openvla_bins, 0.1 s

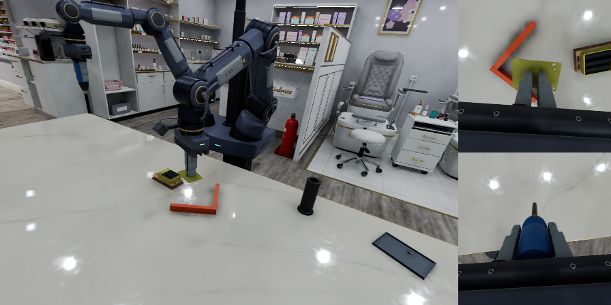R -580 -296 859, -8 90 43, -82 -31 48, 37. L -110 54 624, -9 90 43, -61 -39 69, 7. Base. Camera 1192, 8 -90 -43

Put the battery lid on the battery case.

128 128 128 128 128 128 0 112 122 135 129 119 123 11 128 128 128
